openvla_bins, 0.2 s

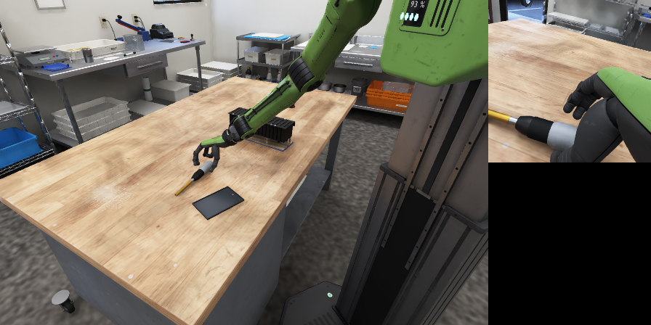R -154 12 1044, -31 92 25, -86 -38 33, 52, tips 15 13 124, 24 80 125, 6 80 125, -10 40 66. Base. Camera 606, 0 -84 -54

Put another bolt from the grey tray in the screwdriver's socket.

128 116 120 127 128 125 138 128 128 128 128 128 128 128 128 128 128 128 128 128 128 128
